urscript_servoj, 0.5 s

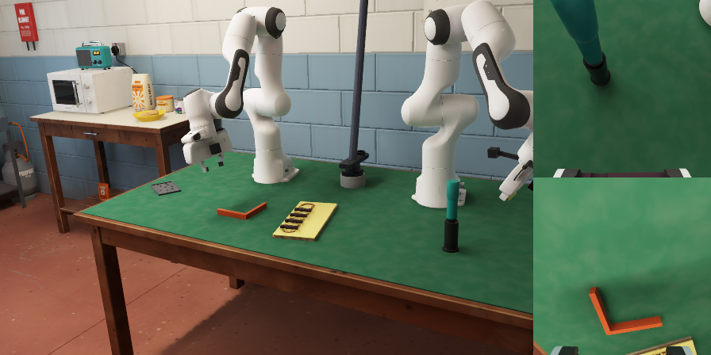R joints -15 -12 12 161 27 35 -105, 425 -367 162, 0 22 -97, -98 20 5, 62. L joints -26 12 -20 124 19 73 25, 413 657 197, -12 -48 -87, -99 15 5, 59. Camera 1935 900 729, -79 -54 -30, -54 84 -7
servoj([-0.2703, -0.2037, 0.2165, 2.8013, 0.4799, 0.6089, -1.8266]) # right
rq_move(58) # right
servoj([-0.4583, 0.2035, -0.3479, 2.1584, 0.3296, 1.2779, 0.4404]) # left
rq_move(68) # left

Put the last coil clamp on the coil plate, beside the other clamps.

servoj([-0.0631, -0.2108, 0.2031, 2.7601, 0.7946, 0.6937, -2.1949]) # right
rq_move(79) # right
servoj([-0.3417, 0.1069, -0.2660, 2.1625, 0.3938, 1.3310, 0.7300]) # left
rq_move(100) # left
